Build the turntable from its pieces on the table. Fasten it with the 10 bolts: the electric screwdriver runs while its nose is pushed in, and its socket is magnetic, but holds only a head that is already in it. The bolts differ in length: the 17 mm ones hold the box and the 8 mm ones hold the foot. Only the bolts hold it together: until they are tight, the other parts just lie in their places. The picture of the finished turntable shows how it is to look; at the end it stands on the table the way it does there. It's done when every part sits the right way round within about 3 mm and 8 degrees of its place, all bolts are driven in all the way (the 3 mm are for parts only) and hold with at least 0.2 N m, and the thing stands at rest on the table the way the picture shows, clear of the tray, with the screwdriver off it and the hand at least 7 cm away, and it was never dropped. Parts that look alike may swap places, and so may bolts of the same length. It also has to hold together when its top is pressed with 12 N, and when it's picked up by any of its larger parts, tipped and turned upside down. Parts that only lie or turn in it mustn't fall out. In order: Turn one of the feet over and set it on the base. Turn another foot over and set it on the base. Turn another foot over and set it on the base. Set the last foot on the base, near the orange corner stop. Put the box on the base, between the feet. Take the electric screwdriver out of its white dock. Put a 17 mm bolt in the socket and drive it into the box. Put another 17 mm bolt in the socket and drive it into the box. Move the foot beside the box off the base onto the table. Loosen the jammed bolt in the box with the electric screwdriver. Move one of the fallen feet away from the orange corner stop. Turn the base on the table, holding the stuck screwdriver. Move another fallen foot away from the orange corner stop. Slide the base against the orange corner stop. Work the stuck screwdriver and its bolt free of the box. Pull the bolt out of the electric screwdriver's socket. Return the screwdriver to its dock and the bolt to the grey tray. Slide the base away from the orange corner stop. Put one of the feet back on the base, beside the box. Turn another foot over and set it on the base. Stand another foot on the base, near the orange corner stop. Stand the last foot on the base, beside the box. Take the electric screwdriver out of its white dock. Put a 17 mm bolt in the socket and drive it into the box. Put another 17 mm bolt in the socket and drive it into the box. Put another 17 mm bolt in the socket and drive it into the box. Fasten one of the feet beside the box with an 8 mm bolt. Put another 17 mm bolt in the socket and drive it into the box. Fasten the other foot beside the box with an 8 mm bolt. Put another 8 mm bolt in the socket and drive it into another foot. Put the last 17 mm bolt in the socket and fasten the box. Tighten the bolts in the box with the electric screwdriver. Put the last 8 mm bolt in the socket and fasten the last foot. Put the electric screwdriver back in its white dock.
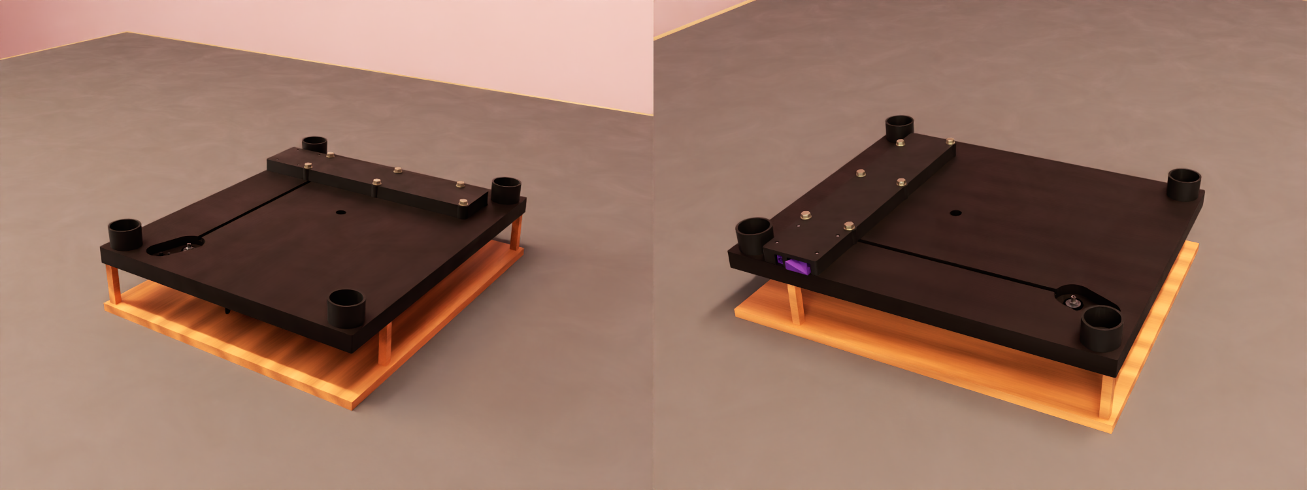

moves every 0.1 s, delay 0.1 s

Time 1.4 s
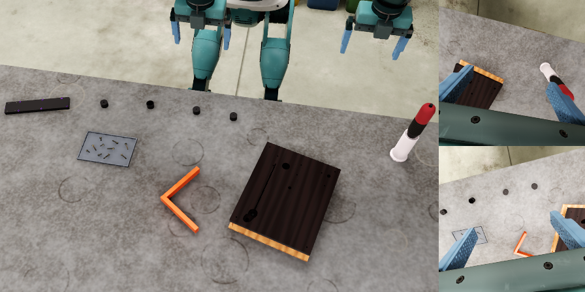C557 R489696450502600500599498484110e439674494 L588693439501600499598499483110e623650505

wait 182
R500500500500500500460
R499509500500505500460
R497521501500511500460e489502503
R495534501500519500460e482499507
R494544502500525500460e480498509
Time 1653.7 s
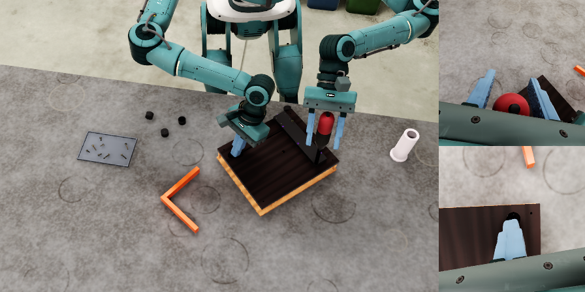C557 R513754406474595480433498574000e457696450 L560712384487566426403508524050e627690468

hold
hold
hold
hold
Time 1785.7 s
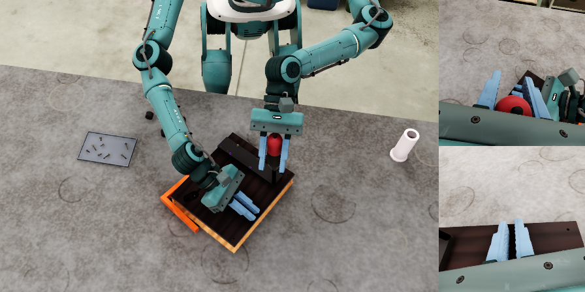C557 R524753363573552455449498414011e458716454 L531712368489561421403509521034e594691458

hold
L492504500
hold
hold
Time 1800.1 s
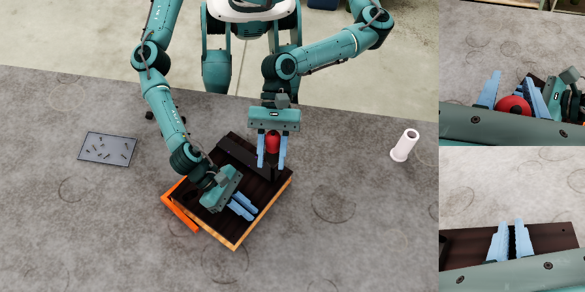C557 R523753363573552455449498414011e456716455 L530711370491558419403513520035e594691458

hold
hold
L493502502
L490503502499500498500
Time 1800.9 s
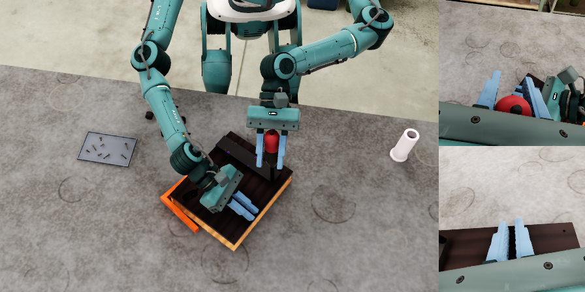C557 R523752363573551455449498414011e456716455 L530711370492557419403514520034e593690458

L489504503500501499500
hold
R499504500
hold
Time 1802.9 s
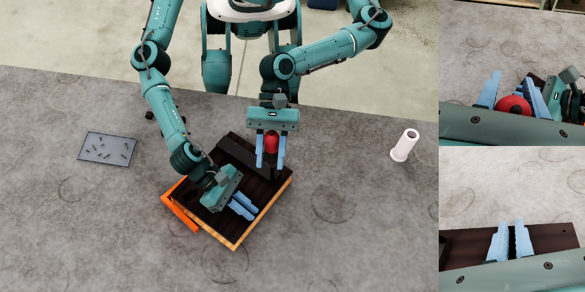C557 R523752363573551455449498414011e456716455 L530711370492558419403514520035e593690458

hold
hold
hold
hold
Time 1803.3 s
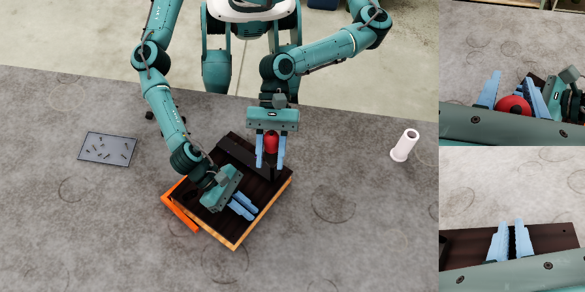C557 R523752363573551455449498414011e456716455 L529711370492558419403514520035e593690458

L490504502
L490504502
hold
hold
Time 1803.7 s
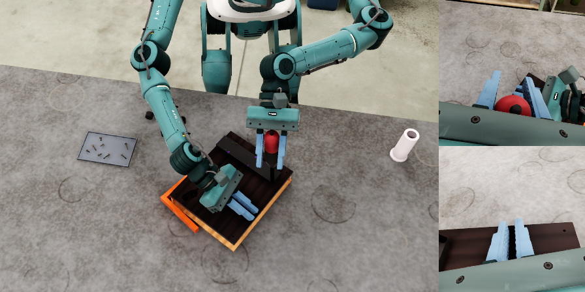C557 R523752363573551455449498414011e456716455 L530712370492558419403514519034e593690458

L489503503
hold
hold
hold
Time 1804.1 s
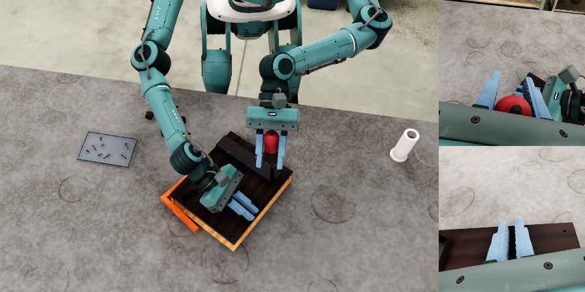C557 R523752363573552455449498414011e456716455 L529711370492558419403514520034e593690458

L490504502
L490504503
hold
L489503503
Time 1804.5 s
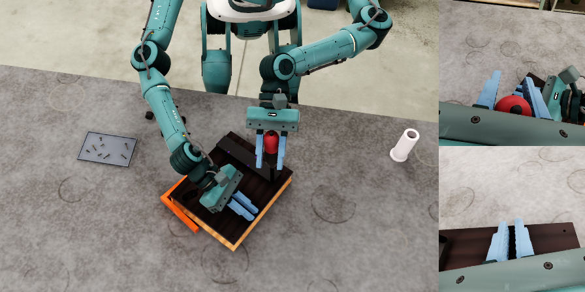C557 R523752363573551455449498414011e456716455 L530711370492558419403514520034e593690458

hold
hold
hold
hold
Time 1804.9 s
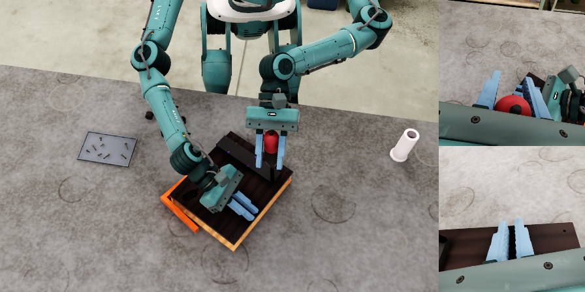C557 R523752363573551455449498414011e456716455 L529711370491557419403514520034e594691458

hold
hold
hold
hold
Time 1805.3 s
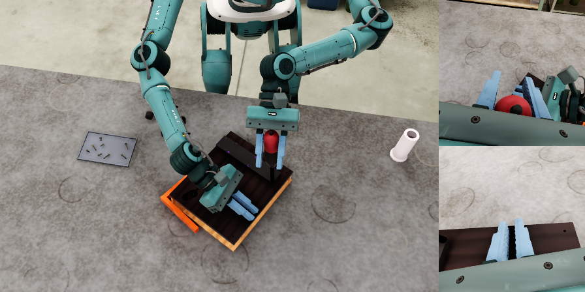C557 R523752363573551455449498414011e456716455 L529711370491558419403513520034e593691458

hold
hold
hold
L490504502
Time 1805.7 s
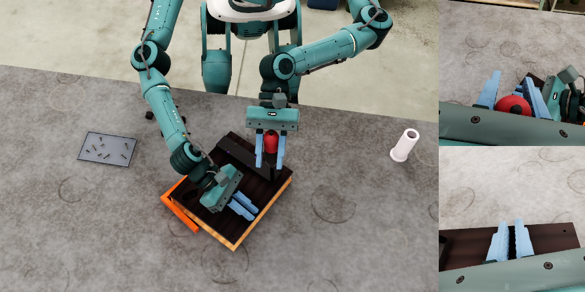C557 R523752363573551455449498414011e456716455 L529711370491558419403514520035e593690458

hold
L490503503
L490504503
hold
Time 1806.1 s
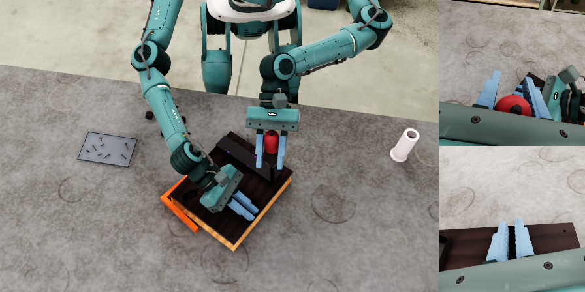C557 R523752363573551455449498414011e456716455 L530711370492558419403514520034e593690458

hold
L489504503
hold
hold
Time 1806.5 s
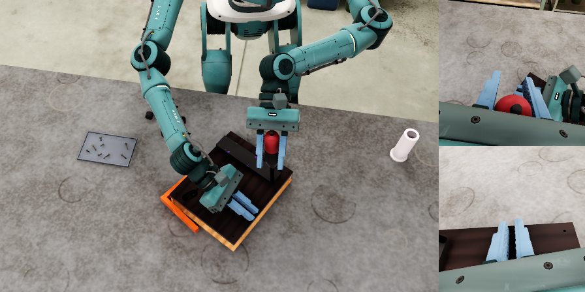C557 R523752363573551455449498414011e456716455 L530711370492558419403514520035e593691458

hold
hold
hold
hold
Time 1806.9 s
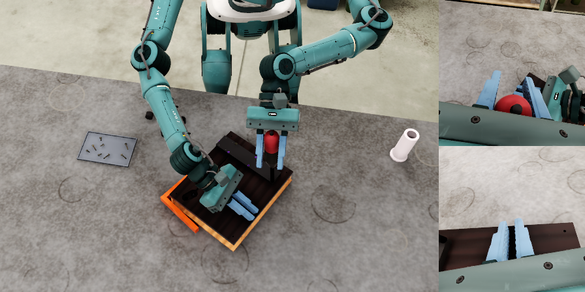C557 R523752363573551455449498414011e456716455 L530712369492558419403514520035e593690458

hold
hold
hold
hold
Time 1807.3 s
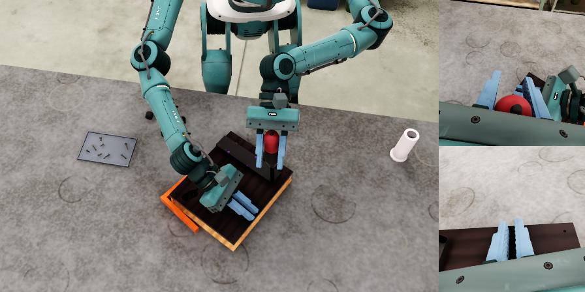C557 R523752363573551455449498414011e456716455 L530711370492558419403514520034e593690458

hold
hold
hold
hold
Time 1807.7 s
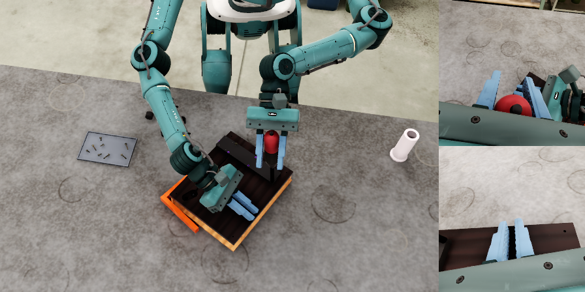C557 R523752363573551455449498414011e456716455 L530711370492558419403514520034e593690458

hold
hold
L489503503
hold
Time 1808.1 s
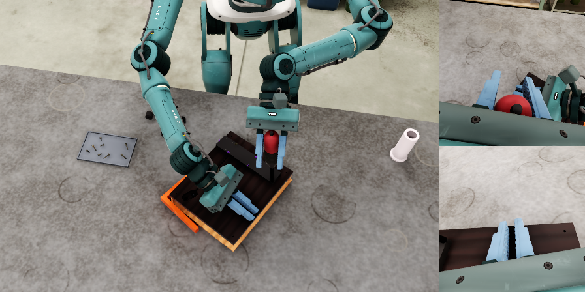C557 R523752363573551455449498414011e456716455 L530711369492558419403514520034e593690458

hold
hold
L490504503
hold
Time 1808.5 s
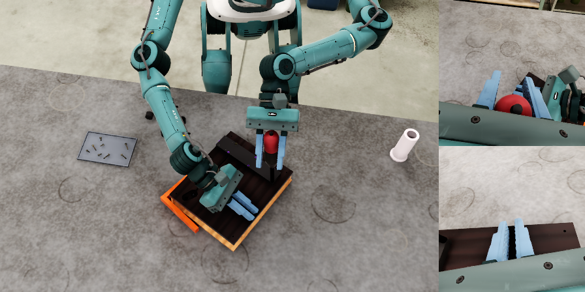C557 R523752363573551455449498414011e456716455 L529711370491558419403513520034e593691458

hold
hold
hold
hold
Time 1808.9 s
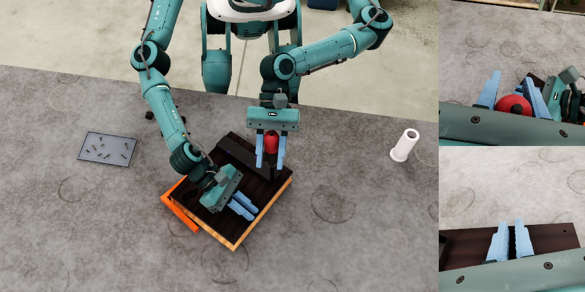C557 R523752363573551455449498414011e456716455 L529712369492558419403514520034e593690458

hold
hold
hold
hold
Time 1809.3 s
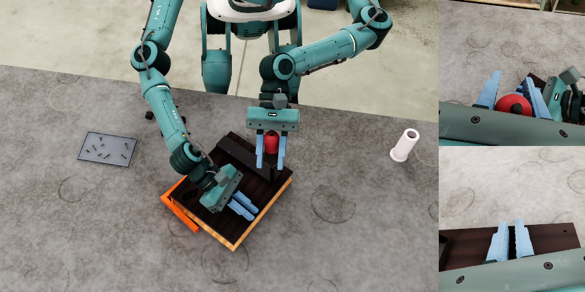C557 R523752363573551455449498414011e456716455 L529711370492557419403514520034e593691458

hold
hold
L492502503
L494502502500500500500
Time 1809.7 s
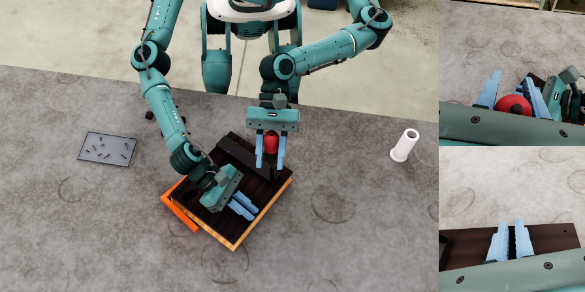C557 R523752363573551455449498414011e456716455 L529711370491558419403513520034e594691458

L496502501500500500500
L497501501500500501500
L496501501
hold
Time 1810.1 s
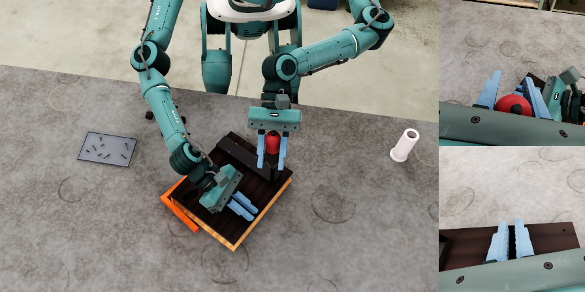C557 R522753363573551455449498414011e456717455 L530712369490558419403511520034e595691458

hold
hold
hold
hold
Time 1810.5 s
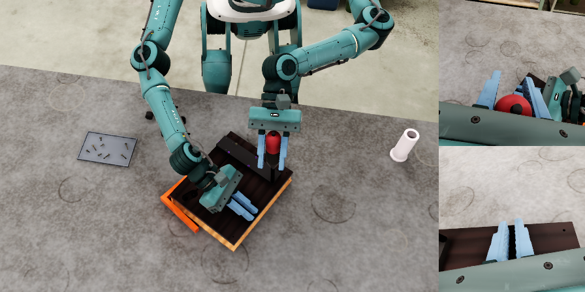C557 R523752363573551455449498414011e456716455 L531712369490558419403511520034e595691458

hold
hold
hold
hold
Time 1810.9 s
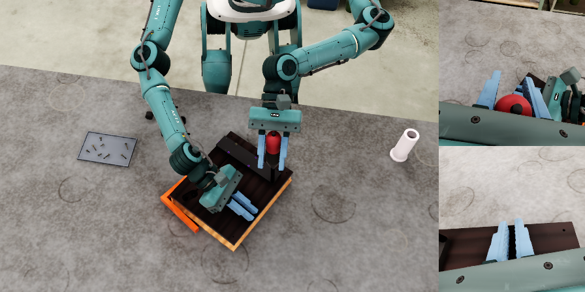C557 R523753363573551455449498414011e456716455 L530712369490558419403511520034e595691458

hold
hold
hold
hold
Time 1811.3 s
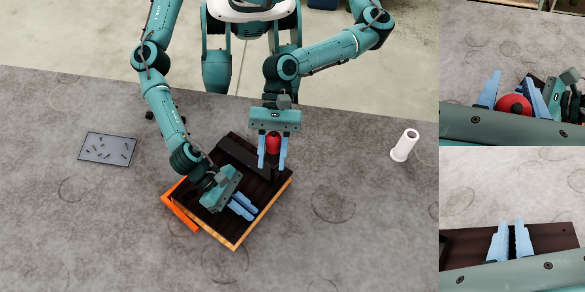C557 R523753363573551455449498414011e456716455 L530712369490558419403511520034e594691458

hold
hold
hold
hold
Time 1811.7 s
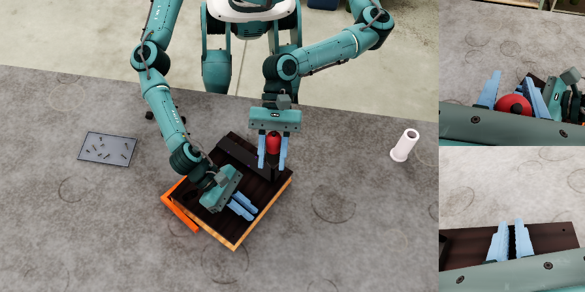C557 R523753363573551455449498414011e456716455 L530712369491558419403512520034e594691458

hold
hold
hold
hold
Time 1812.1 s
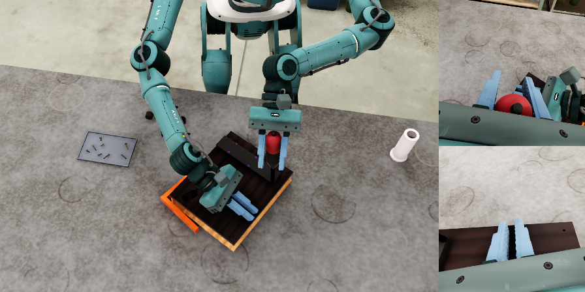C557 R523753363573552455449498414011e456716455 L530712369490558419403511520034e594691458

L496501501
L498501501
L498501501499501500500
L499501501
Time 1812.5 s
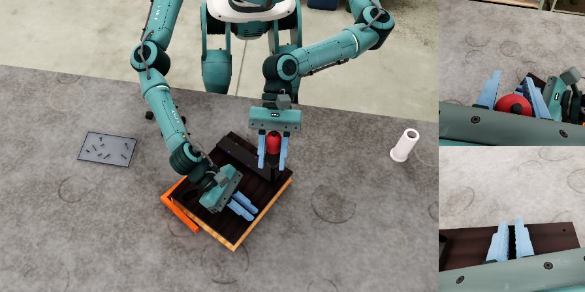C557 R523753363573552455449498414011e456716455 L531712369490558419403511520034e595691458

L498501500499500500500
hold
hold
L498501501499500500500
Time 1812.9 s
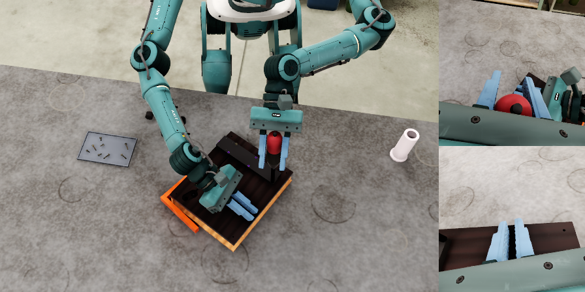C557 R522753363573551455449498414011e456716455 L531712369490558419403511520034e595691458

hold
hold
hold
hold
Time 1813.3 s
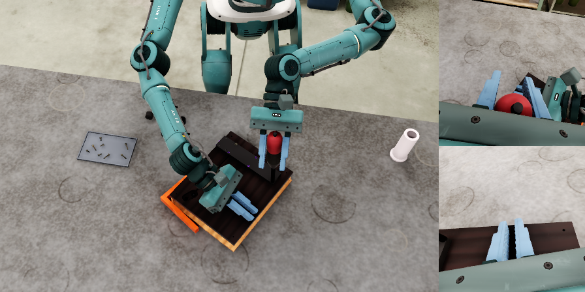C557 R522753363573551455449498414011e456716455 L531712369489558419403510520034e596691458

hold
hold
hold
hold
